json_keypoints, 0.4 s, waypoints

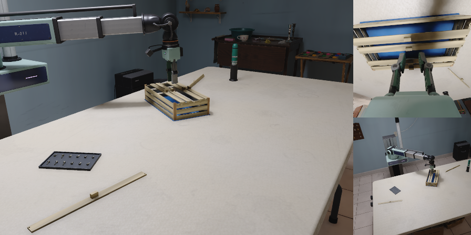R 625 472 121, 2 4 -100, -85 52 0, 32. Base. Camera 1404 -630 449, -53 77 -35, 82 57 -1
{"arm": {"points": [621.8, 467.1, 240.8, 647.0, 458.5, 120.9, 602.4, 485.9, 120.9]}, "base": [0.0, 0.0, 0.000]}

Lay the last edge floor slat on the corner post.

{"arm": {"points": [567.4, 539.5, 256.2, 605.0, 541.6, 139.1, 564.9, 577.3, 139.2]}, "base": [0.0, -0.2, 0.000]}
